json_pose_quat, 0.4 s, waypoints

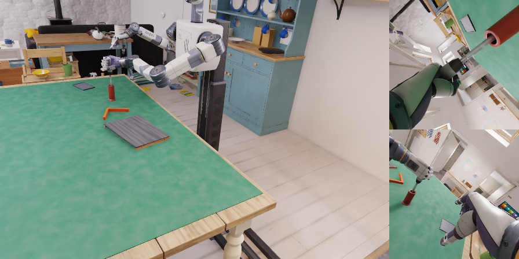R 378 -521 272, 39 14 -91, 85 31 42, 69, tips 15 -12 123, 15 101 125, 7 43 74, -10 41 66, -21 39 60. L 574 -273 230, 100 -1 -9, 2 100 9, 0, tips 34 -65 102, 20 -39 66, 5 -38 66, -9 -35 61, -22 -33 58. Base. Camera 1010 1491 733, -49 -74 -46, -85 53 6
{"right": {"position": [0.378, -0.521, 0.272], "rotation": [0.123, 0.561, 0.799, 0.176], "gripper": 0.069, "thumb": [0.015, -0.012, 0.123], "index": [0.015, 0.101, 0.125], "middle": [0.007, 0.043, 0.074], "ring": [-0.010, 0.041, 0.066], "little": [-0.021, 0.039, 0.060]}, "left": {"position": [0.574, -0.273, 0.230], "rotation": [0.673, 0.039, 0.738, 0.029], "gripper": 0.000, "thumb": [0.034, -0.065, 0.102], "index": [0.020, -0.039, 0.066], "middle": [0.005, -0.038, 0.066], "ring": [-0.009, -0.035, 0.061], "little": [-0.022, -0.033, 0.058]}, "base": [0.000, 0.000, 0.000]}

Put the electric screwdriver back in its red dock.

{"right": {"gripper": 0.070, "thumb": [0.016, -0.012, 0.123], "index": [0.015, 0.105, 0.124], "little": [-0.022, 0.039, 0.059]}, "left": {"position": [0.574, -0.272, 0.182], "rotation": [0.672, 0.039, 0.739, 0.028], "thumb": [0.034, -0.066, 0.102], "index": [0.021, -0.046, 0.056], "middle": [0.005, -0.047, 0.059], "ring": [-0.010, -0.043, 0.055], "little": [-0.022, -0.039, 0.050]}}
